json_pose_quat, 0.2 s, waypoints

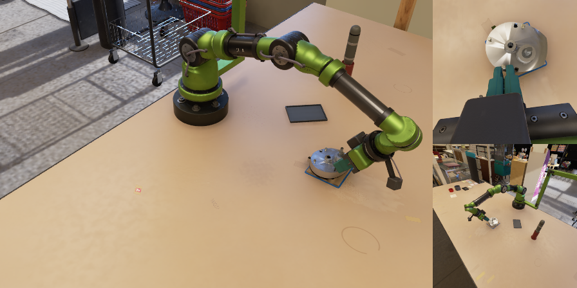R 479 -11 67, -53 12 -84, 17 98 3, 6. Camera 749 -820 841, -48 57 -66, 77 64 0
{"arm": {"position": [0.479, -0.011, 0.067], "rotation": [0.283, -0.079, -0.955, -0.039], "gripper": 0.006}}

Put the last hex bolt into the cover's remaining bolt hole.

{"arm": {"position": [0.478, -0.010, 0.065], "rotation": [0.282, -0.080, -0.955, -0.038], "gripper": 0.000}}
